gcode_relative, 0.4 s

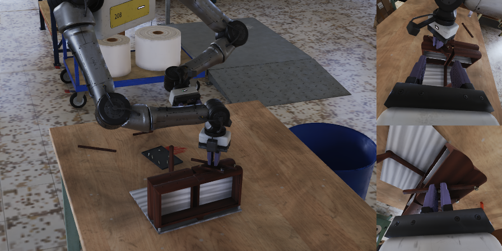R 483 -68 179, 0 0 -100, 95 31 0, 10. L 342 18 274, 80 -47 -36, -51 -86 0, 54. Base. Camera 1321 -1507 1174, -49 74 -46, 83 56 2

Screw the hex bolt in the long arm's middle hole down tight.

T1 G91 G1 X0.4 Y-0.5 Z0.0 A-0.3 B-0.2 C51.6 S9.9
